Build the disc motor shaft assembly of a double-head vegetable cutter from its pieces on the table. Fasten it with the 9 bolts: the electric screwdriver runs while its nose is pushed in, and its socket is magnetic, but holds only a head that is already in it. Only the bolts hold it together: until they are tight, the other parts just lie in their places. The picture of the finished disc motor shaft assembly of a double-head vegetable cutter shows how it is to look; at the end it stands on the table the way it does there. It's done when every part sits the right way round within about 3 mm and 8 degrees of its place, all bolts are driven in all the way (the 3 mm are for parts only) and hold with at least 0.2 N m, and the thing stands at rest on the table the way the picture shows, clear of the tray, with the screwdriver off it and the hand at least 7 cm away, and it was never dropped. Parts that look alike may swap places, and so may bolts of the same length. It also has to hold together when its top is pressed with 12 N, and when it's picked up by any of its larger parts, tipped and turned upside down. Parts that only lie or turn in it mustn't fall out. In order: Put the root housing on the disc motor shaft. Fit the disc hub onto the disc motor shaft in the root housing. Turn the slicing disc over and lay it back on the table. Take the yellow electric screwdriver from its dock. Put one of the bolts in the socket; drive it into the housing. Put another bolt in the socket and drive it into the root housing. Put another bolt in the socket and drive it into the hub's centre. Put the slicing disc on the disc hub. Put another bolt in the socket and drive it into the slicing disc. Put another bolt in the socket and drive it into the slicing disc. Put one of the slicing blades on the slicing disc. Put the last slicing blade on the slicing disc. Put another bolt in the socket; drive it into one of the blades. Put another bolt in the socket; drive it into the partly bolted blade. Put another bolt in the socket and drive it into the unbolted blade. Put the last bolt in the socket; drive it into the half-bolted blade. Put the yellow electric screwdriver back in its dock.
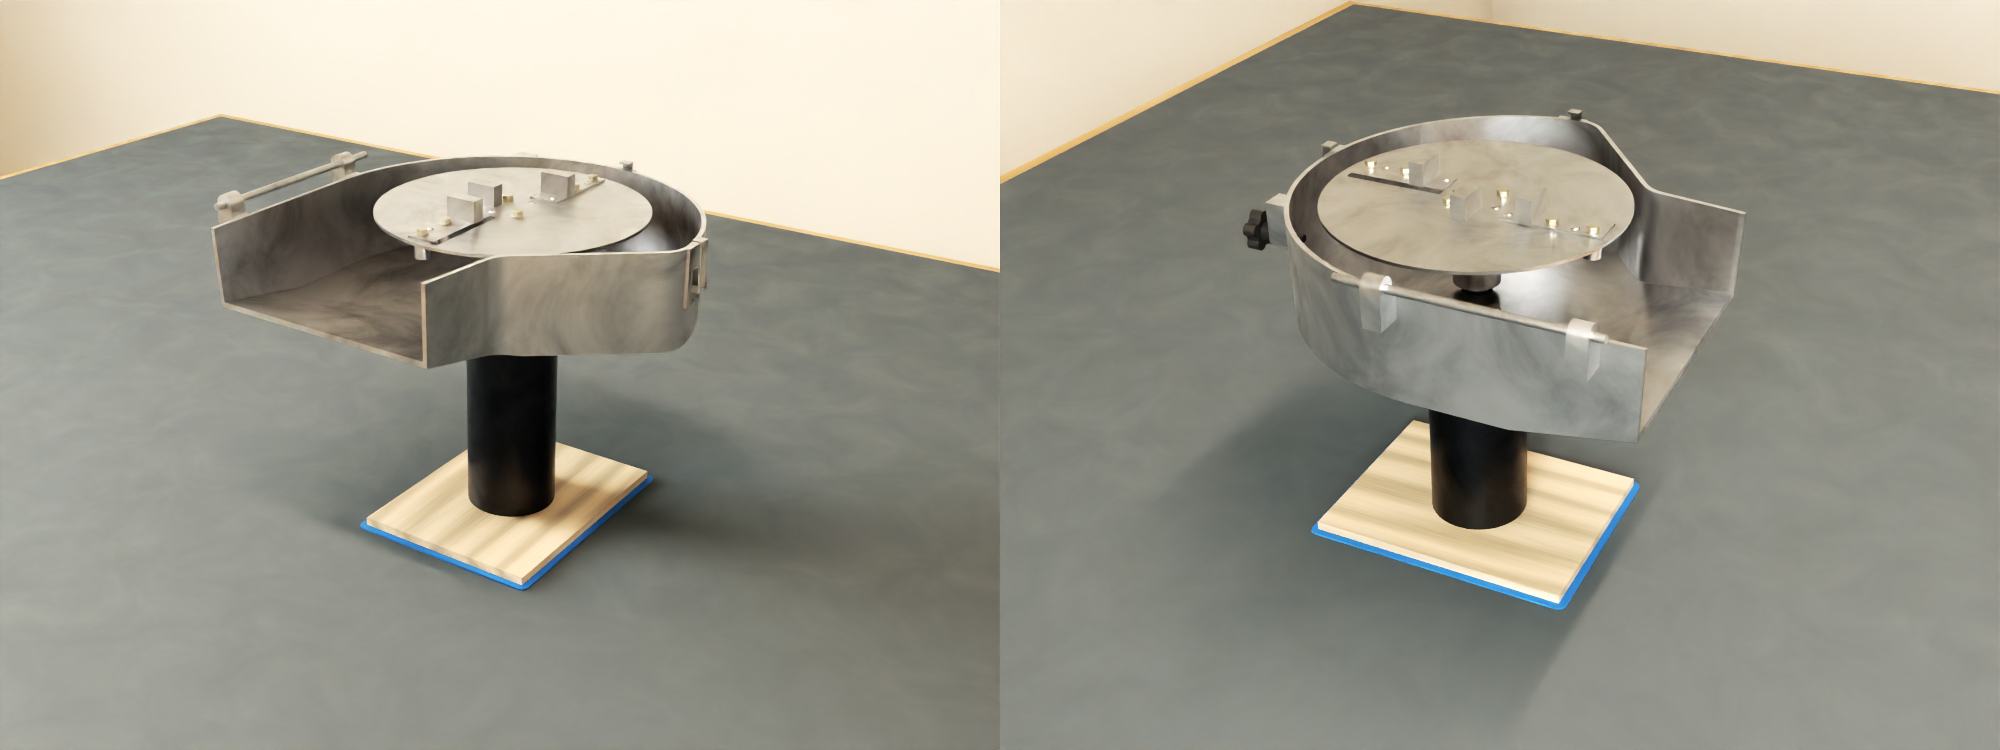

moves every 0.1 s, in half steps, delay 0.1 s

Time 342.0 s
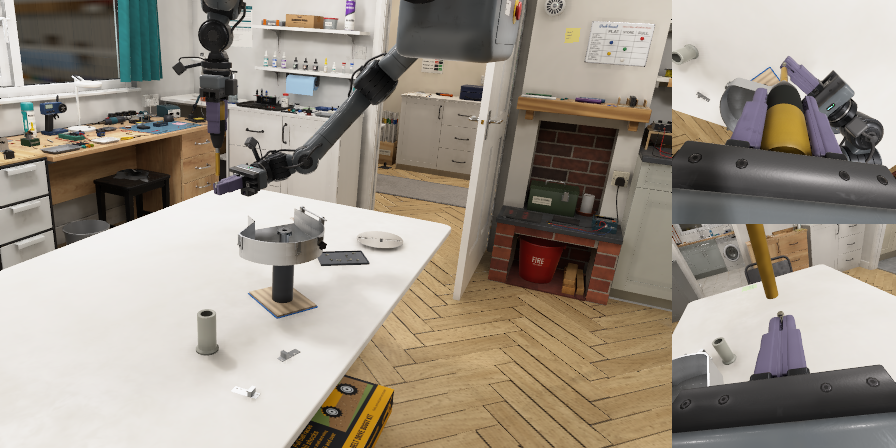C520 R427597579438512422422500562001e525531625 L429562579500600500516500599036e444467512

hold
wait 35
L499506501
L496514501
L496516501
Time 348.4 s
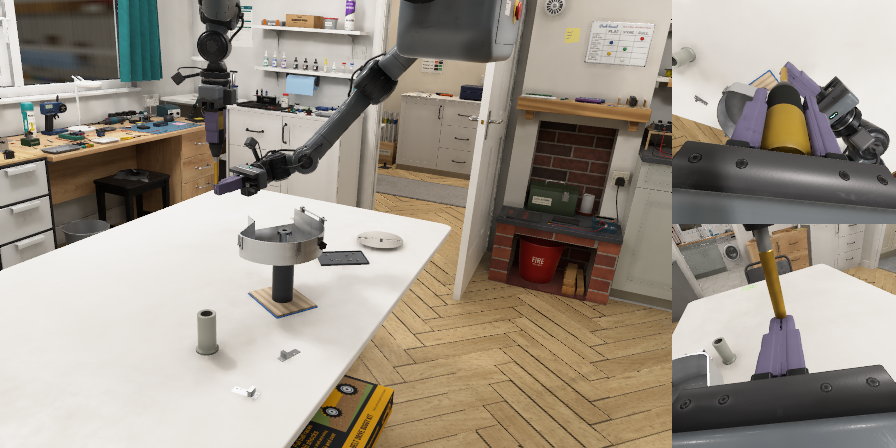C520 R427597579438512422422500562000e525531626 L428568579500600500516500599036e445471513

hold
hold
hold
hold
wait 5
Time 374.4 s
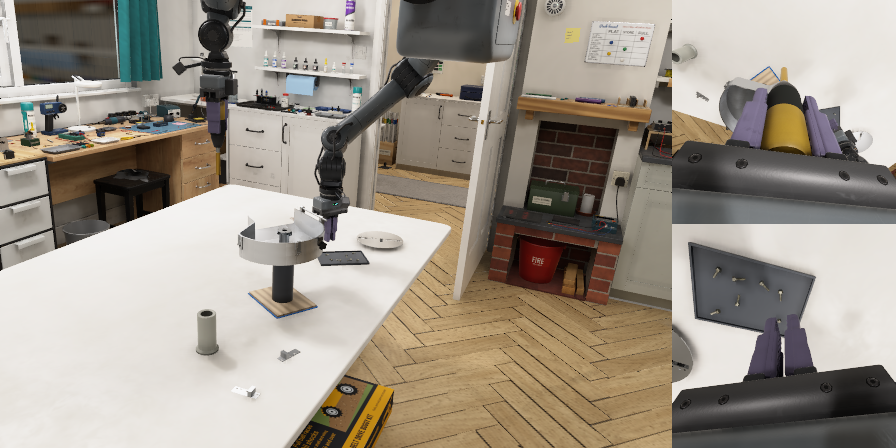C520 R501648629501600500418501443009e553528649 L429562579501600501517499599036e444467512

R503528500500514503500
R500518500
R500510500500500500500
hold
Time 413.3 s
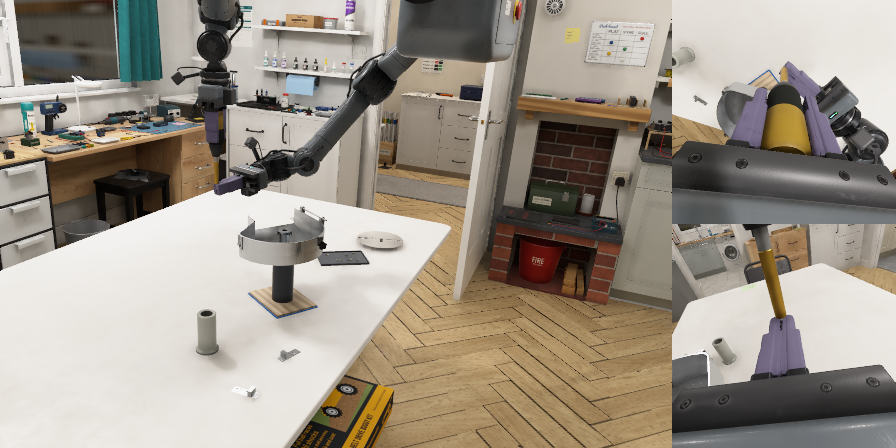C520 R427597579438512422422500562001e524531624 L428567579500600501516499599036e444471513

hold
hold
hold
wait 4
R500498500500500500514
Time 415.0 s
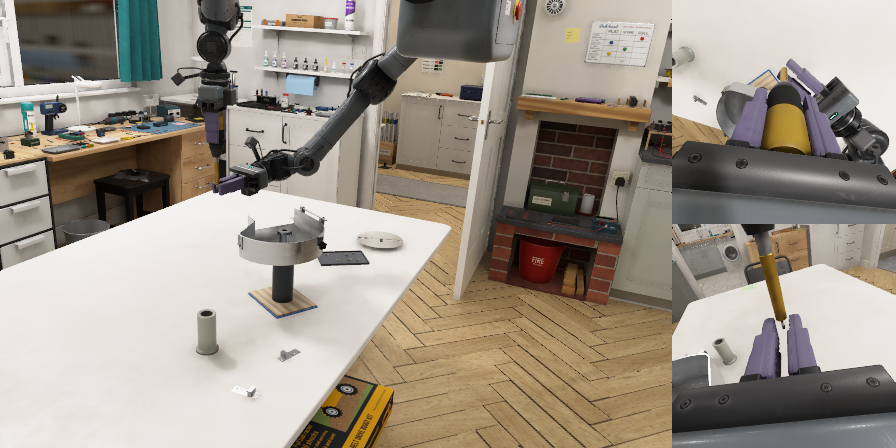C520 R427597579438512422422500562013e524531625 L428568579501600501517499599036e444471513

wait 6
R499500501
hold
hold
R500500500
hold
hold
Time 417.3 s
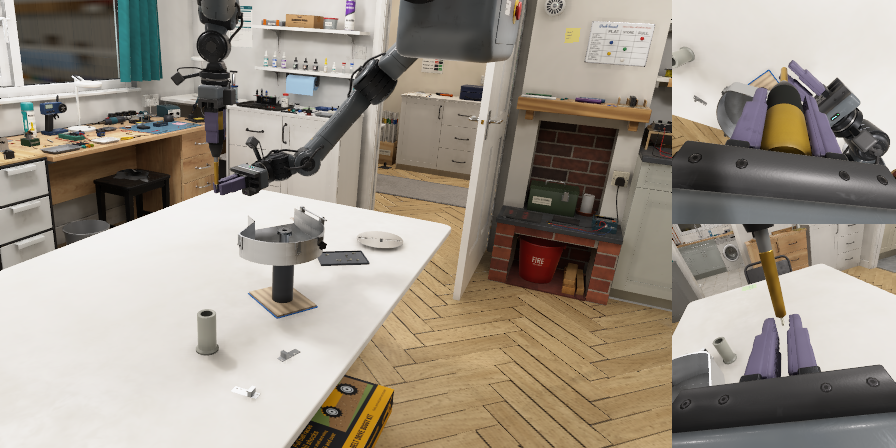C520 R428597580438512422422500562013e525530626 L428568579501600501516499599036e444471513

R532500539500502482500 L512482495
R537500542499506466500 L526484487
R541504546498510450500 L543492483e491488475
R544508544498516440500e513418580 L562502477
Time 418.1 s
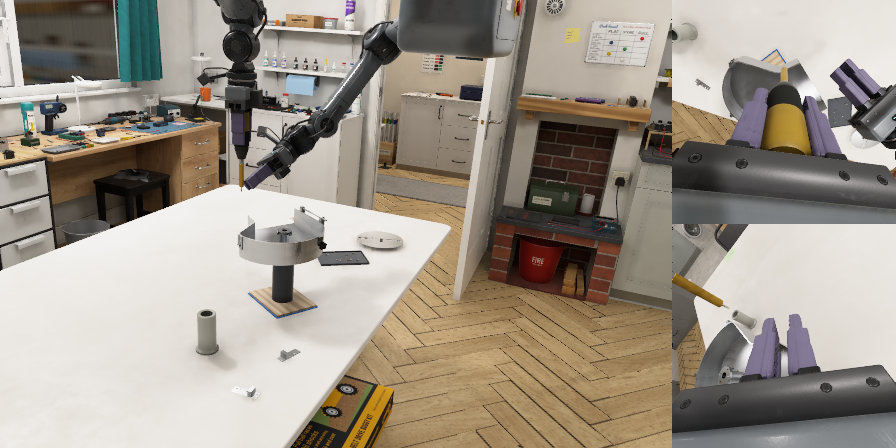C520 R444599598444549433451545574013e532505655 L447567571500600501516499599036e441470503

R544504546505538437500 L583522466
R544508546508542440500 L577528466
R547508547509546444500 L565530471
R546506548510548445500 L551536479
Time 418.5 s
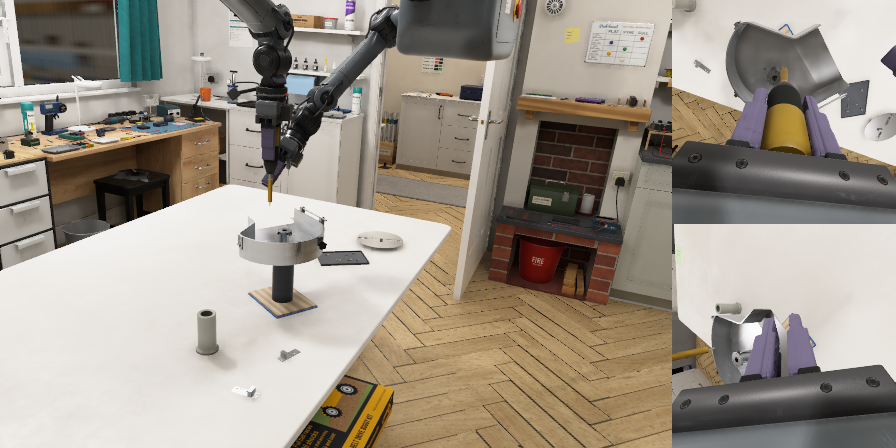C520 R455601609458575450500556583013e535494662 L465574563500600501516499599036e440475501

R546506548514552447500 L530536489
R544504546518554451500 L514534495e504518510
R546504548521556457500 L506526497
R547502549523558460500e477486489 L500518497
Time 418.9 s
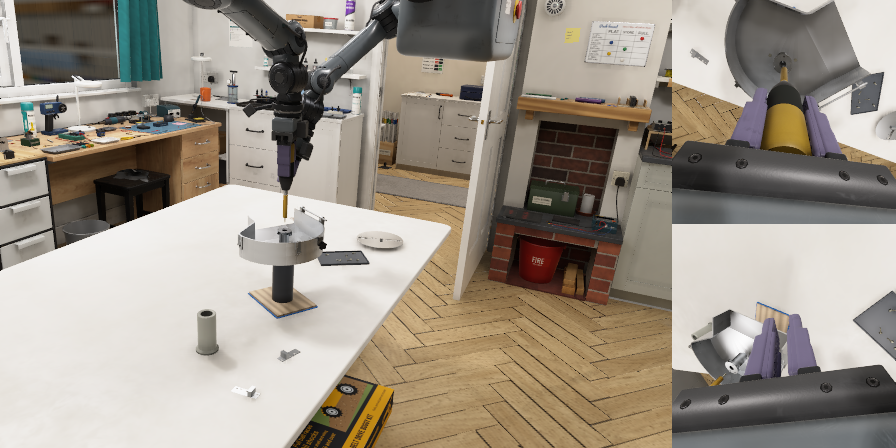C520 R467603620476593472551537577013e535489664 L473582560501600501516499599036e441481502

R539500543523554466500
R532502536520546471500 L497502500
R527506524515534481500
R516502515511522488500
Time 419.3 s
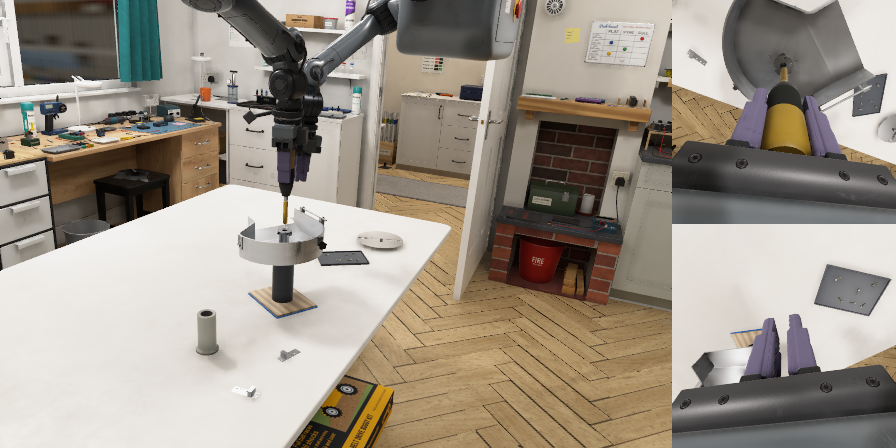C520 R477603630494600494585508553013e531487662 L473585560501600501516499599036e441482502

R508502506506510492500
hold
hold
hold
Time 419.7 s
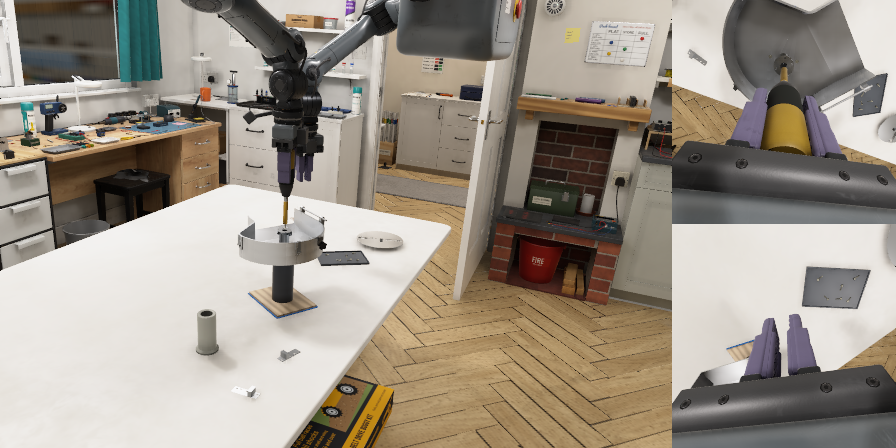C520 R479603632500600500590500544013e529487661 L473585560501600501516499599036e441482502

R500500500
hold
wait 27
L500504500
L500510500
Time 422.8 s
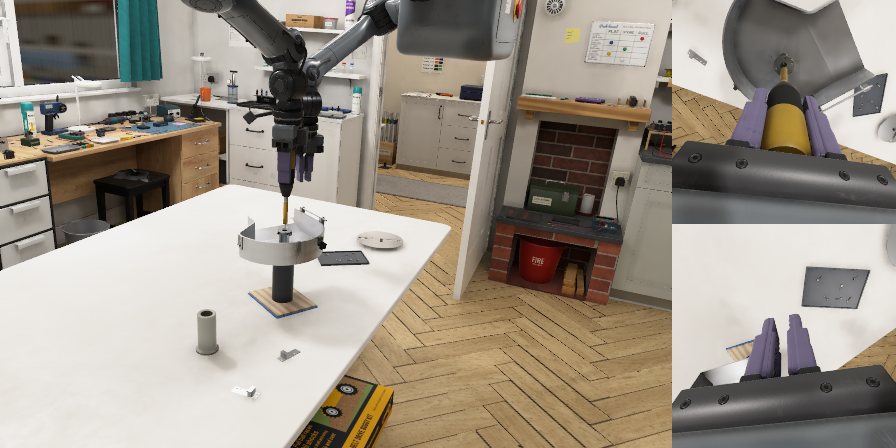C520 R479603632500600500590500544013e529487661 L473585560501600501516499599036e441482502

L500514500
L500514500
L500510500
L499506501
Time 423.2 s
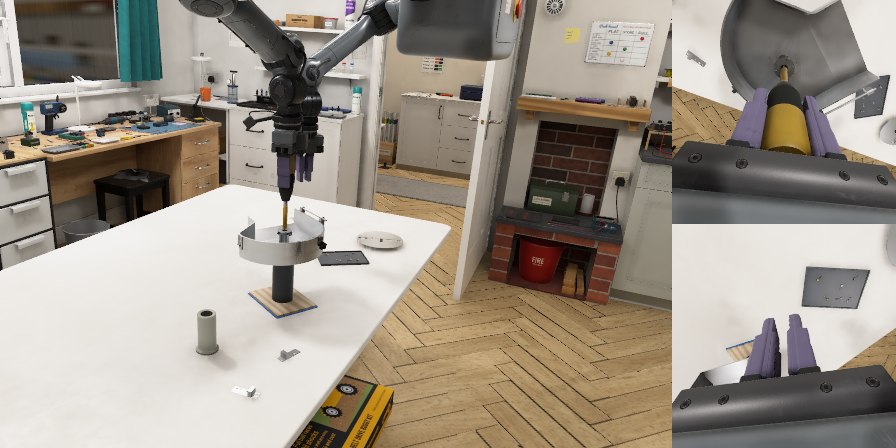C520 R479603632500600500590500544013e529487661 L473588560501600501516499599036e442484502

L499502501
L500500500
L500500500
L497500500
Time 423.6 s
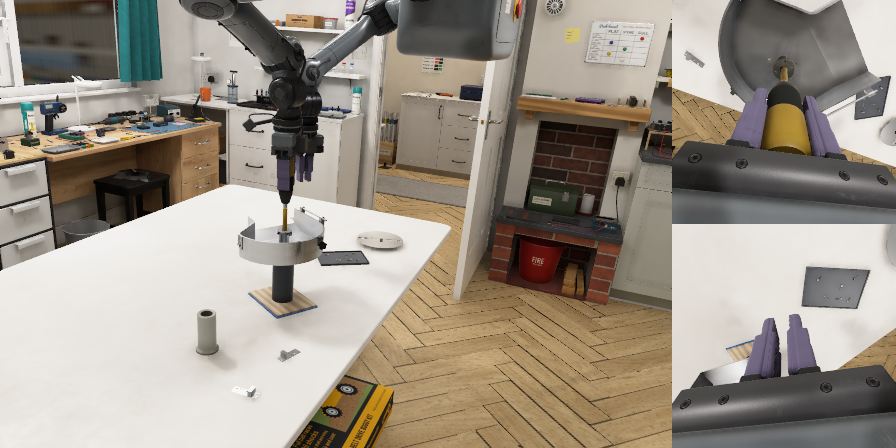C520 R479603632500600500590500544013e529487661 L473589560501600501516499599036e442485502

hold
L499498499
L501498499
hold
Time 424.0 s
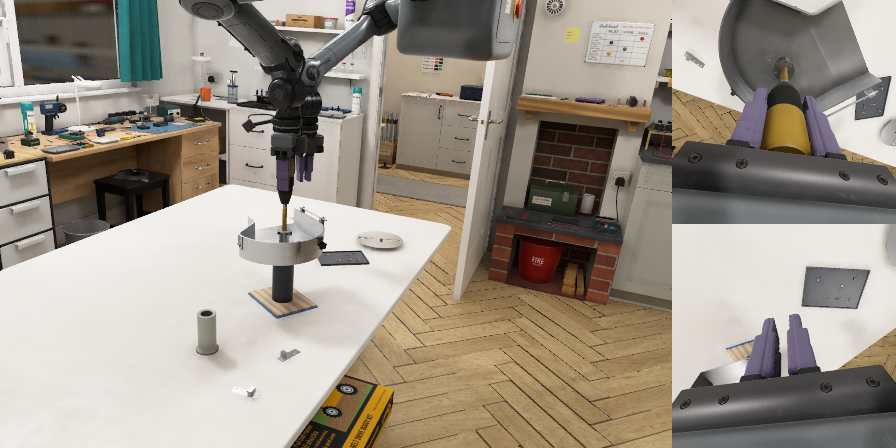C520 R479603632500600500590500544013e529487661 L473589560501600501516499599036e442485502

L501498501
hold
hold
L499500501
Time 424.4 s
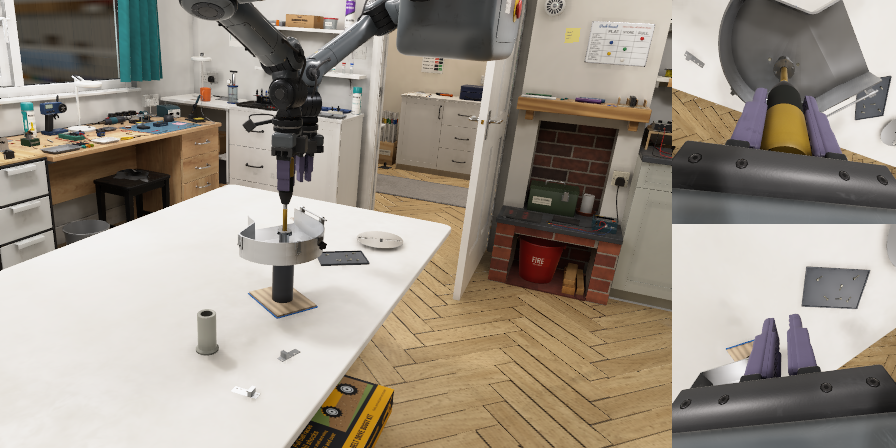C520 R479603632500600500590500544013e529487661 L473589560501600501516499599036e442485502

L497500500
hold
L500498497
L501498499
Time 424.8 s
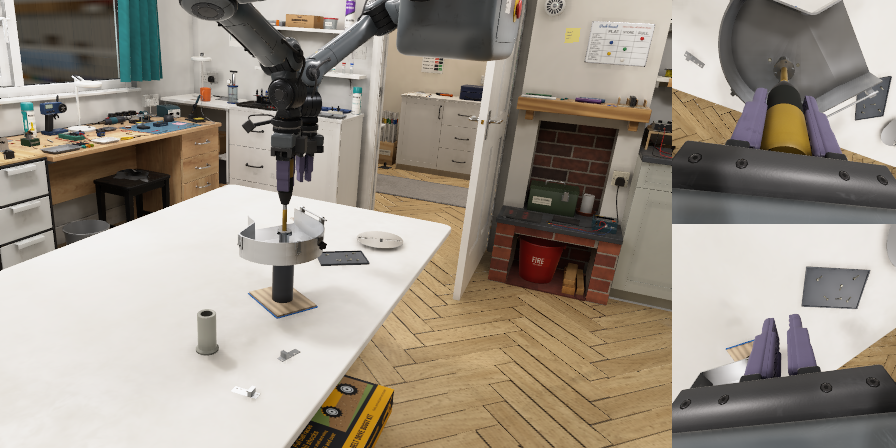C520 R479603632500600500590500544013e529487661 L473590560501600501516499599036e442485502

hold
L501498501
L500498503
hold
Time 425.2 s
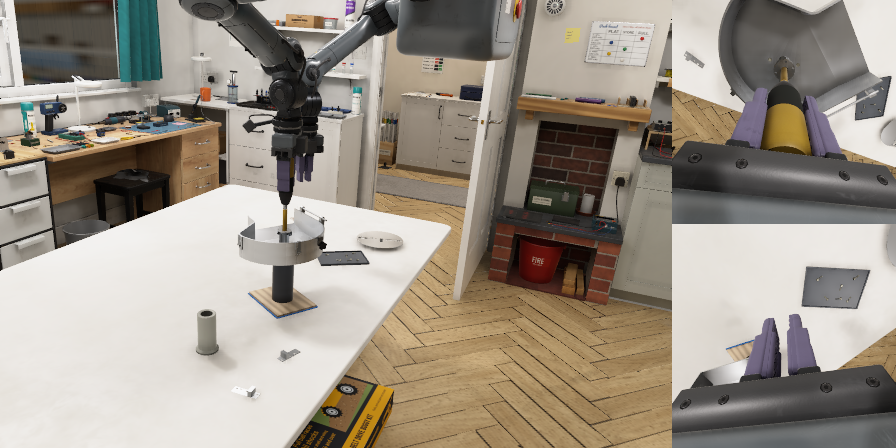C520 R479603632500600500590500544013e529487661 L473590560501600501516499599036e442485502

L499500501
L500500500
hold
hold
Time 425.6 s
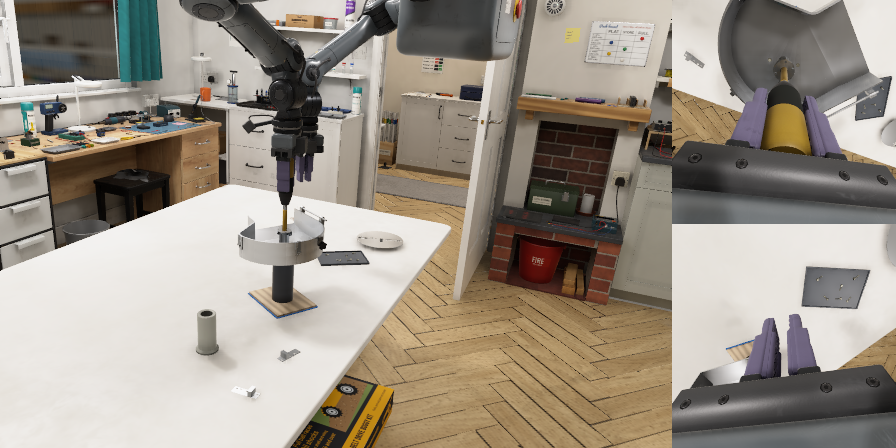C520 R479603632500600500590500544013e529487661 L473590560501600501516499599036e442485503

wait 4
L500502500
L500506500
L500510500
L500510500
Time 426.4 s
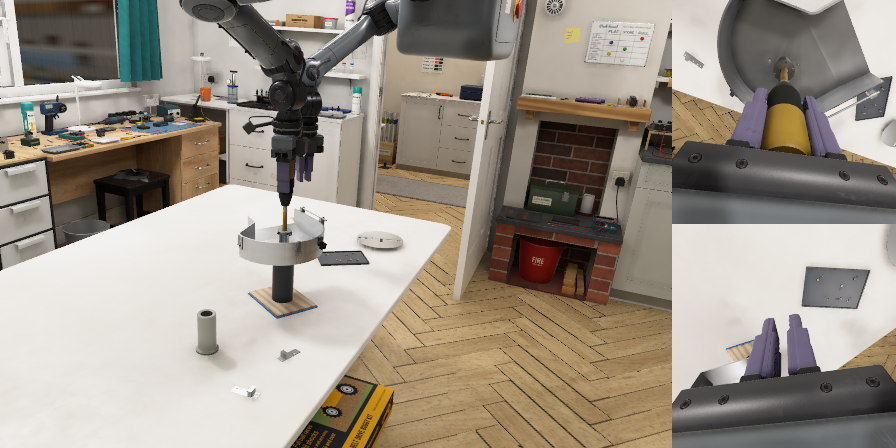C520 R479603632500600500590500544013e529487661 L473591560501600501516499599036e442486503

L500510500
L500510500
L500508500
L500508500
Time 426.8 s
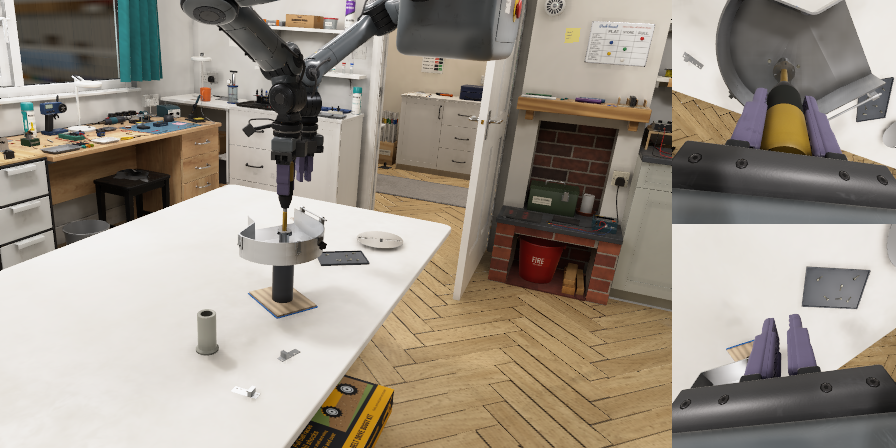C520 R479603632500600500590500544013e529487661 L473592560501600500516499599036e443487503

hold
hold
hold
L501508499
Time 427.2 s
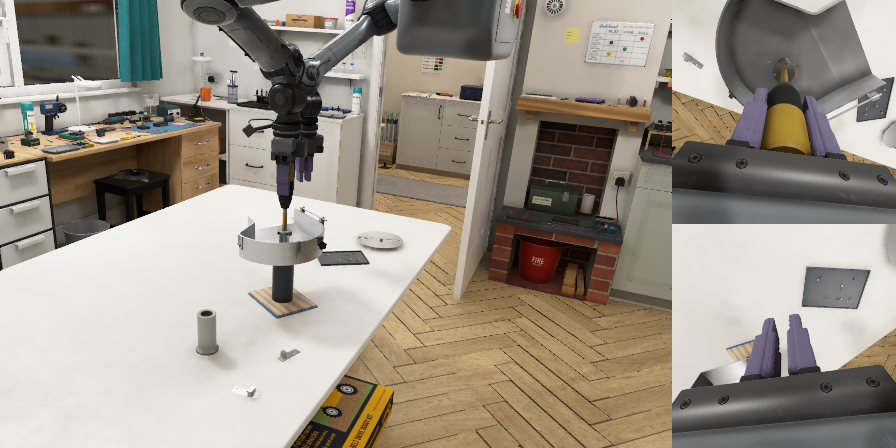C520 R479603632500600500590500544013e529487661 L473592560501600500516500599036e443487503

hold
hold
L500508500
hold
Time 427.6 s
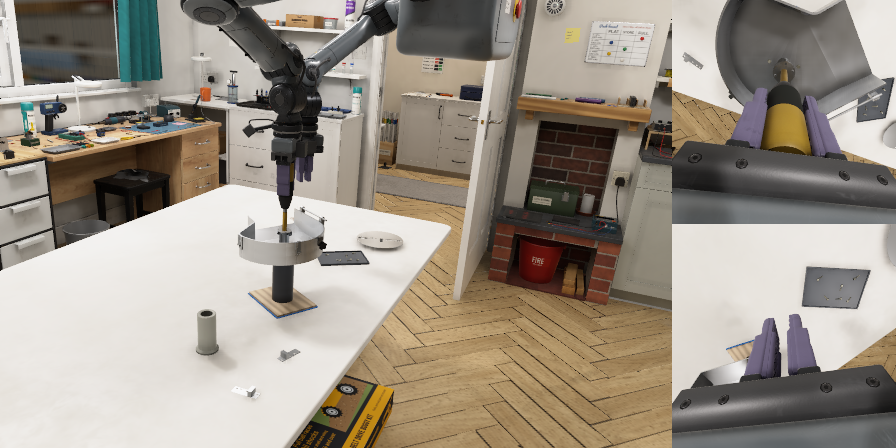C520 R479603632500600500590500544013e529487661 L473592560501600500517499599036e443487503

hold
hold
L499508499
hold
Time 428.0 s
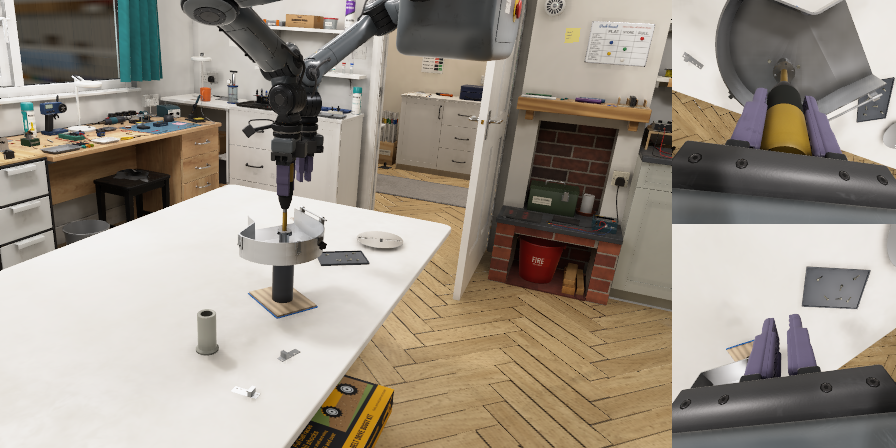C520 R479603632500600500590500544013e529487661 L473592560501600500516500599036e443487503

L501508499
L501508499
hold
hold
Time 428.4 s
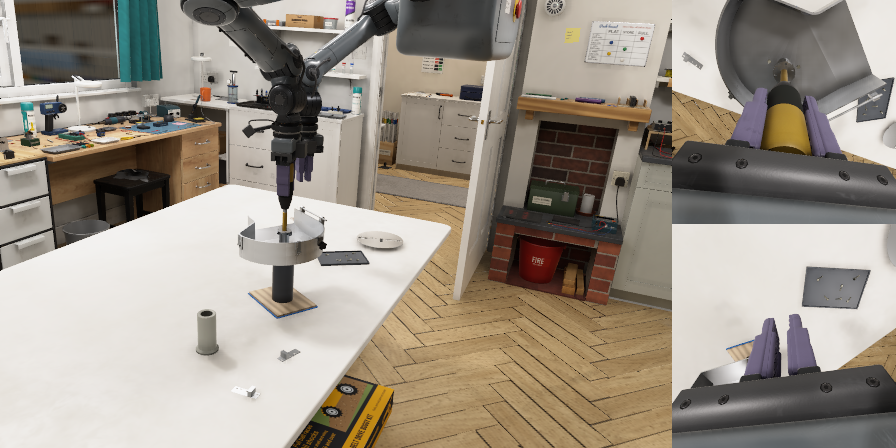C520 R479603632500600500590500544013e529487661 L473592560501600500516499599036e443487503

hold
L500508500
hold
hold
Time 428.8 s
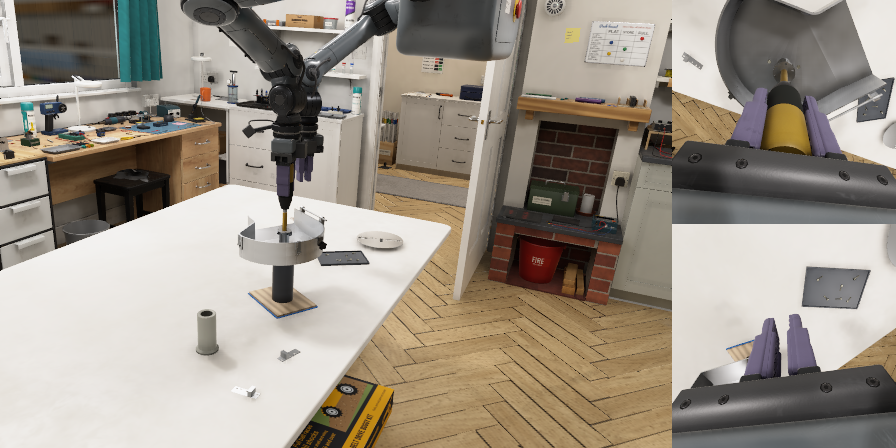C520 R479603632500600500590500544013e529487661 L473593560501600500516499599036e443487503

L501508499
hold
hold
L499510499
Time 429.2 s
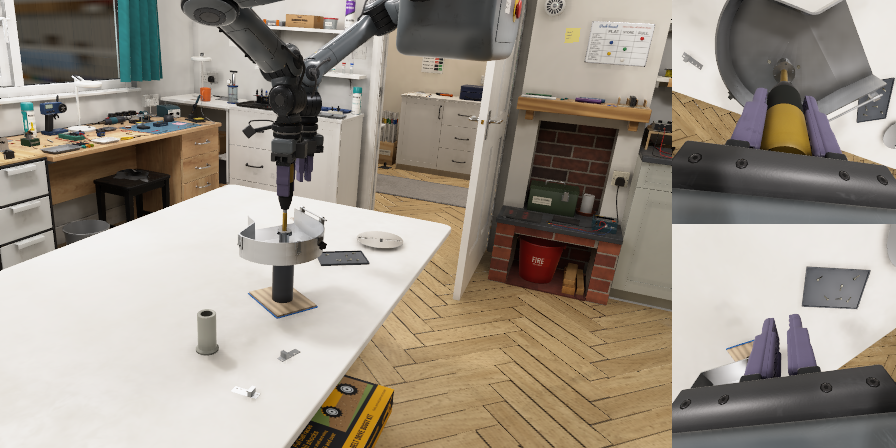C520 R479603632500600500590500544013e529487661 L473593560501600500516499599036e443487503

hold
hold
hold
hold
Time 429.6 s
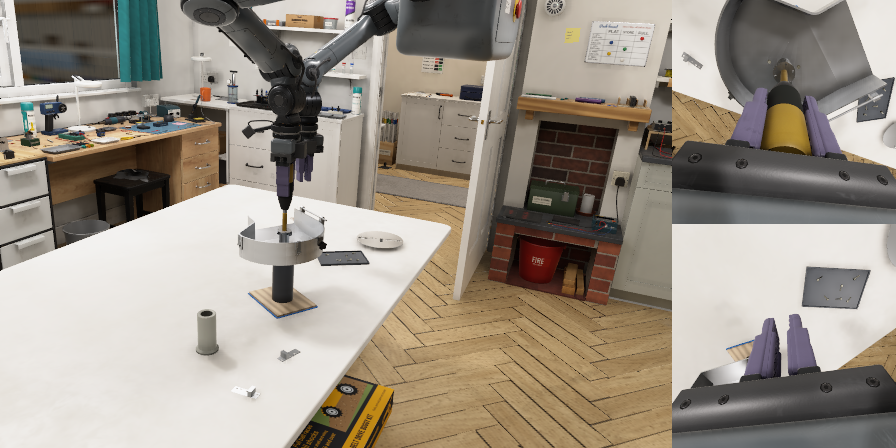C520 R479603632500600500590500544013e529487661 L473593560501600500516499599036e443487503

hold
hold
hold
hold
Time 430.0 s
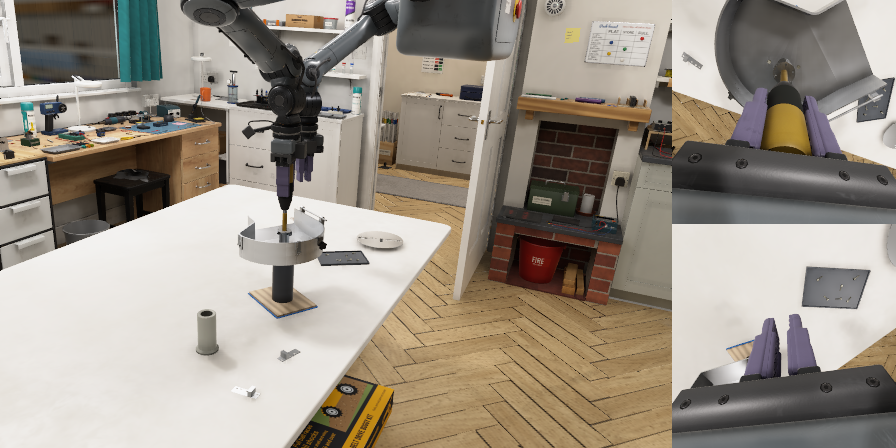C520 R479603632500600500590500544013e529487661 L473593560501600500516499599036e443487503

hold
hold
hold
L500508500
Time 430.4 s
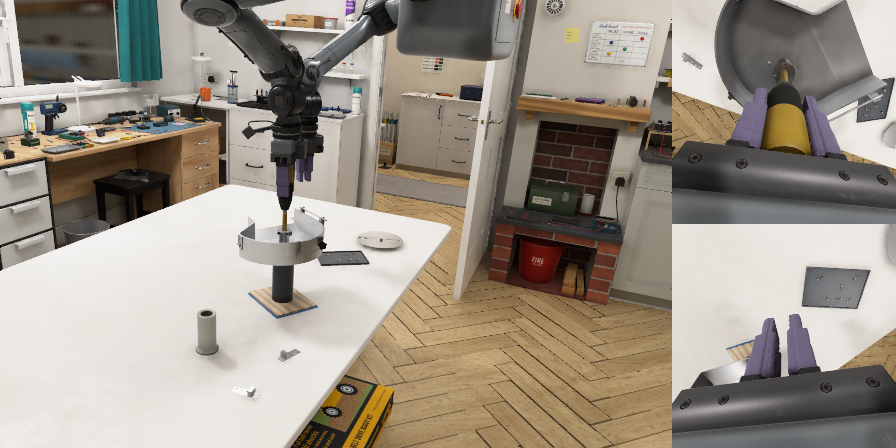C520 R479603632500600500590500544013e529487661 L473593560501600501516499599036e443487503

hold
hold
hold
hold
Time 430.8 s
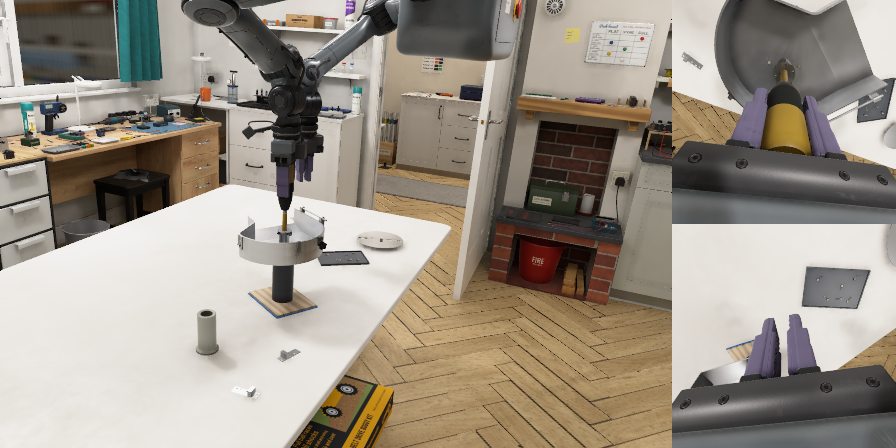C520 R479603632500600500590500544013e529487661 L473593560501600500516500599036e443488503

hold
hold
hold
hold
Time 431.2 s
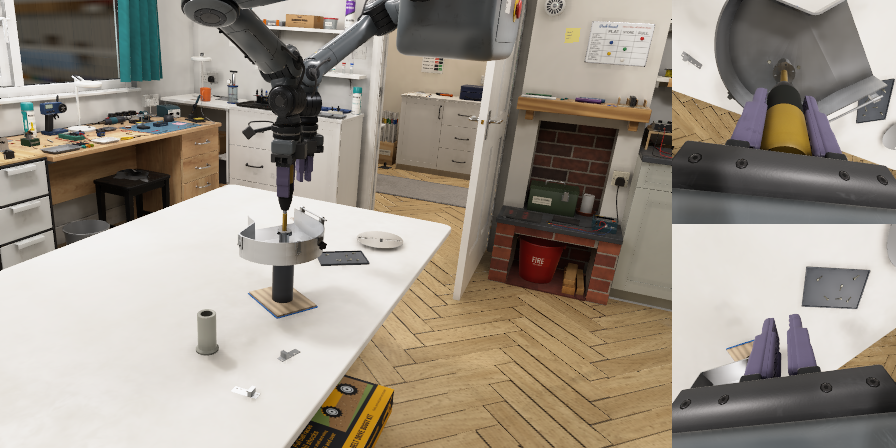C520 R479603632500600500590500544013e529487661 L473593560501600500516500599036e443488503

hold
hold
hold
hold
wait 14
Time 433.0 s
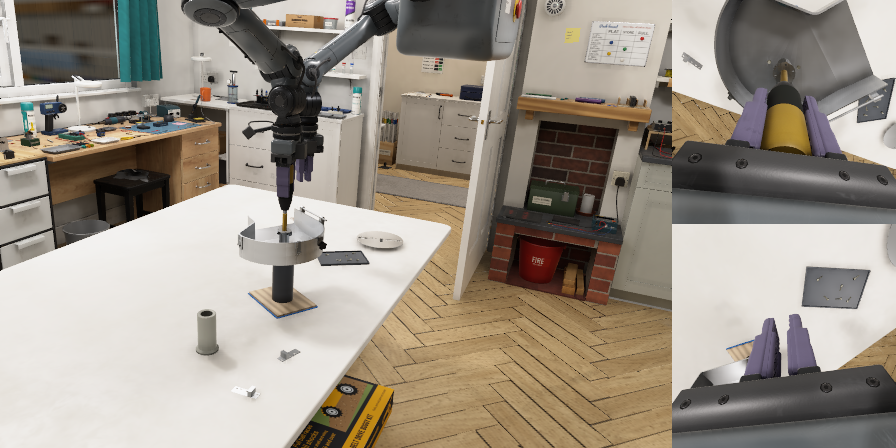C520 R479603632500600500590500544013e529487661 L473593560501600500516500599036e443488503

hold
hold
hold
hold
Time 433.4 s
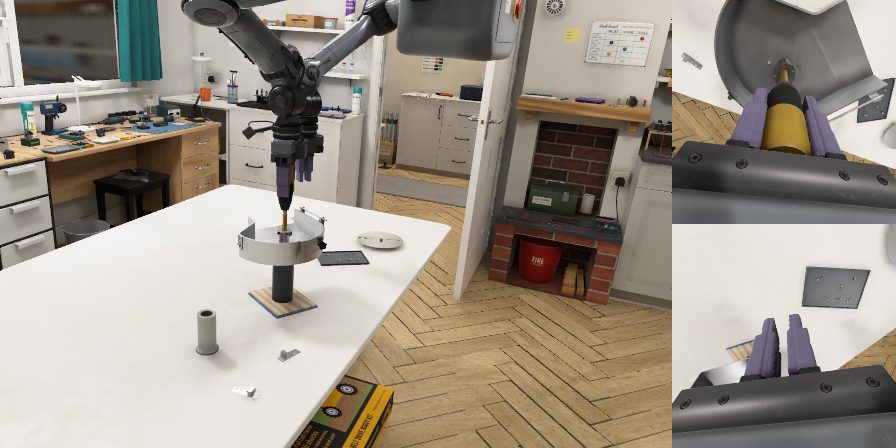C520 R479603632500600500590500544013e529487661 L473593560501600500516499599036e443488503

hold
hold
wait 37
R503502503500504500500 L501504499
R509506508500510500500 L500498497
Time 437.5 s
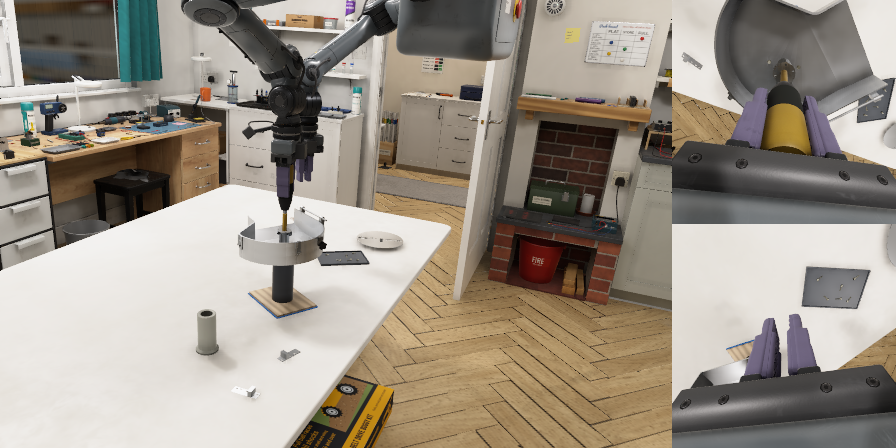C520 R479603632500600500590500544013e529487661 L473593560501600500516499599036e443488503

R521514511500520500519 L499488499
R536524519500532500500 L500472500
R548532527501544501500 L500456500
R560538534501556501500 L497444497
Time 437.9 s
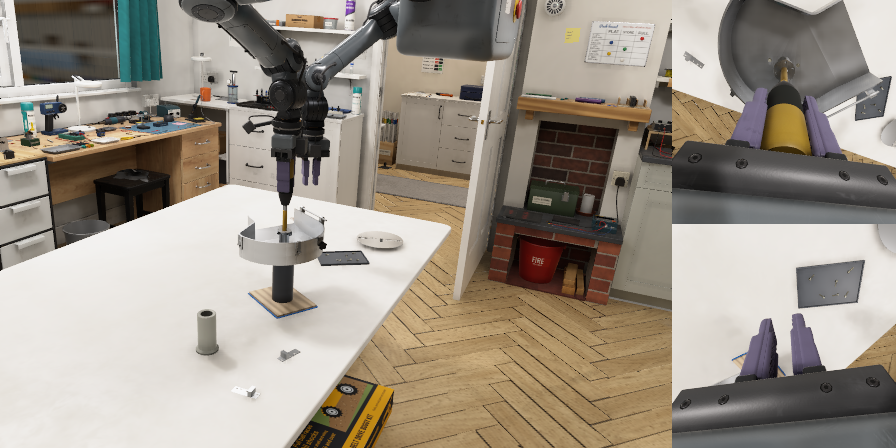C520 R486607636500600500597500526026e533489663 L473589560501600501516499599036e442486502

R567542539500564500500e558520523 L493442490
R570546542499566501500 L486452475
R570546542499564501500 L478466461e487470455
R573546542500566500500 L469478444
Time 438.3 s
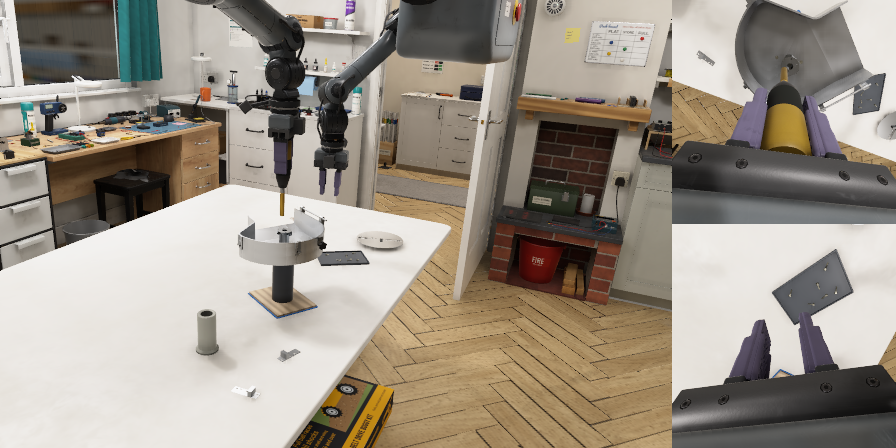C520 R501617645499600500597501477032e546494668 L471578556501600501516499599036e440479498

R571546541500566500500 L461488430
R573544539500564500500 L458496423
R574544541500566500500 L455498420500498500500
R571544544500566500500e547512501 L455498420e502486409
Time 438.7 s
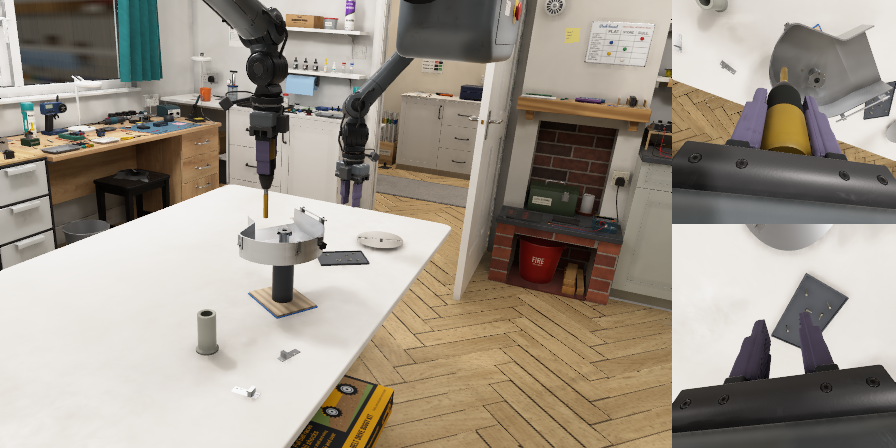C520 R518627654500600501573501432032e560499669 L462576540501600501516499599036e437475481

R573544542500564500500 L456498418
R571544541500564500500 L456498418
R570546539499562501500 L458500417
R558546534500554503500 L455498420499498501500
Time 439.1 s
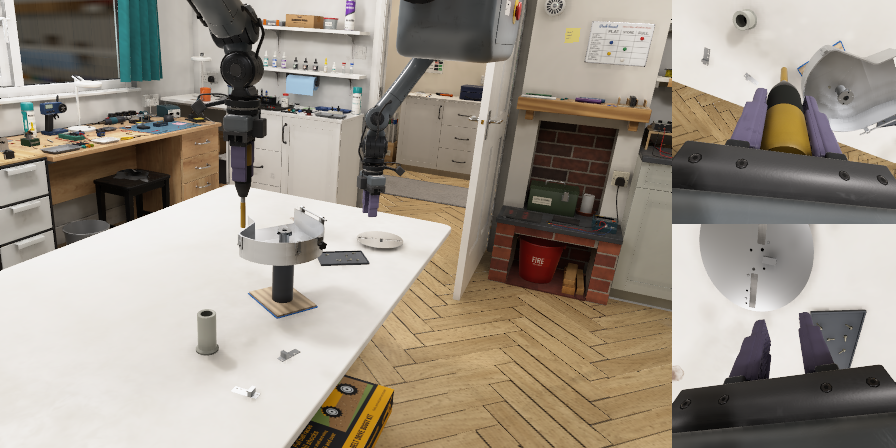C520 R534637662500600501531500405032e570502669 L452575522501600501516499599036e439473460

R547544528500542500500 L456498424e527488425
R530542519500528500500e498524489 L463498431
R515534511500518500500 L470498446
R505522506 L478498463
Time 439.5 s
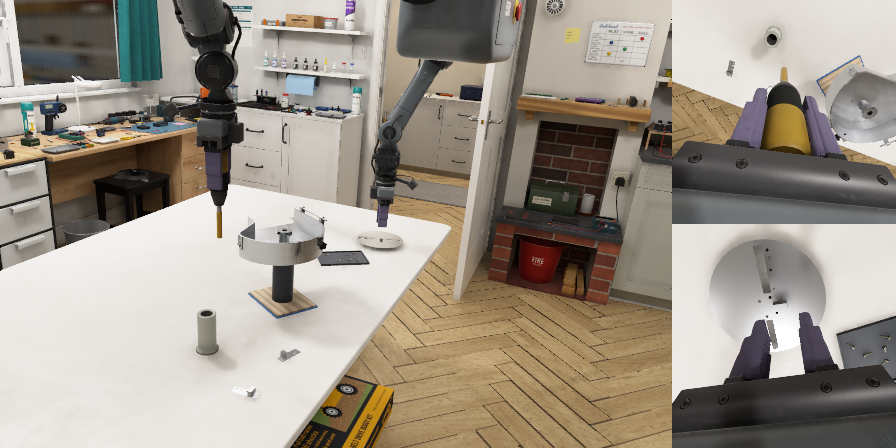C520 R544647668500600500502500400032e574508667 L444575506500600501515499599036e445471443

R503514500 L488500478
R501506501 L495498491
hold
hold
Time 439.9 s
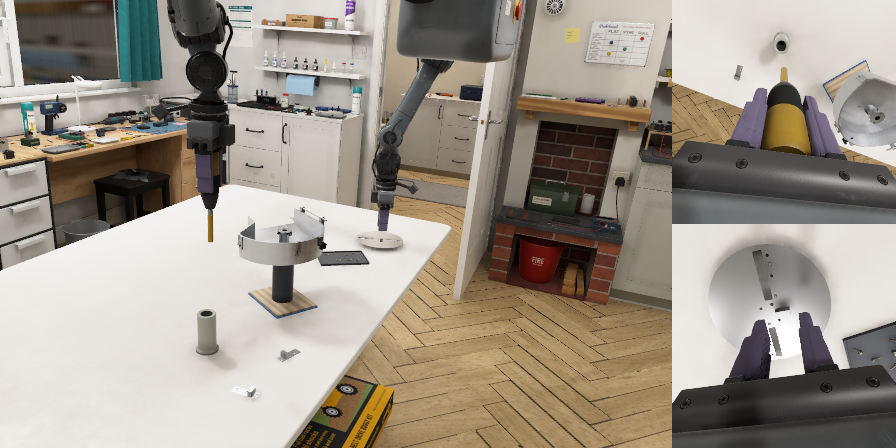C520 R544649668500600500500500400032e573510666 L441575502500600500515500599036e448470438

hold
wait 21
R500506500
R500512500
R500520500
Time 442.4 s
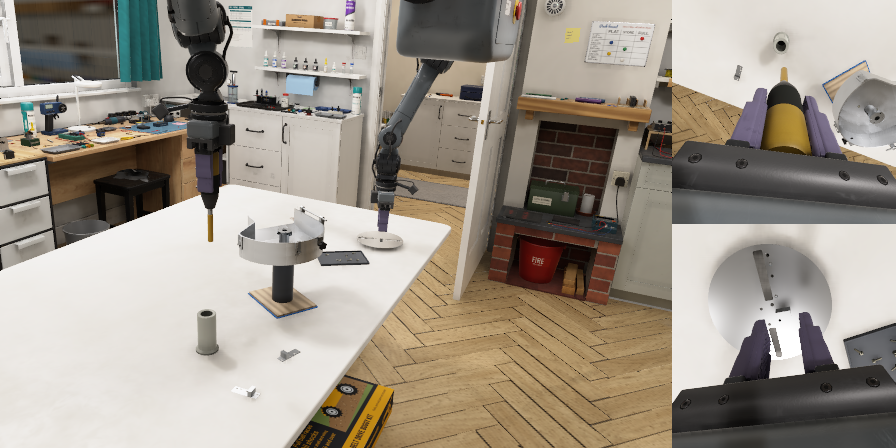C520 R544650668500600500501500400032e573511665 L441575502500600500515500599036e448470438

R503528500
R503528500
R500526500
R500520500
